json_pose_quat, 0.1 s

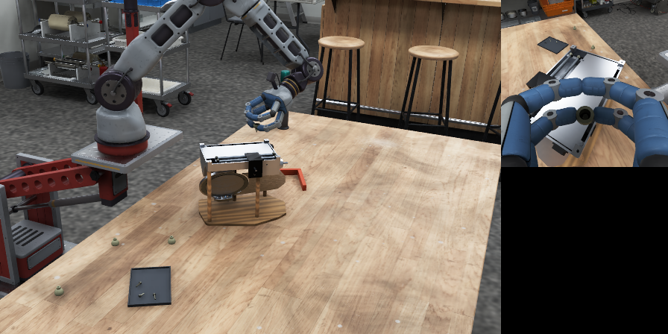R 744 5 249, -35 -81 -46, -92 40 0, 0, tips 18 -8 130, 18 4 131, -18 16 130, -18 -16 130. Base. Camera 1390 -1491 825, -36 84 -40, 91 41 2
{"arm": {"position": [0.744, 0.005, 0.249], "rotation": [0.433, 0.468, -0.716, 0.284], "gripper": 0.000, "thumb": [0.018, -0.008, 0.130], "index": [0.018, 0.004, 0.131], "middle": [-0.018, 0.016, 0.130], "ring": [-0.018, -0.016, 0.130]}, "base": [0.000, 0.000, 0.000]}

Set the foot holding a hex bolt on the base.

{"arm": {"position": [0.760, 0.014, 0.247], "rotation": [0.416, 0.508, -0.688, 0.308], "thumb": [0.018, -0.005, 0.129], "index": [0.018, 0.000, 0.128], "middle": [-0.018, 0.012, 0.129], "ring": [-0.018, -0.011, 0.129]}}
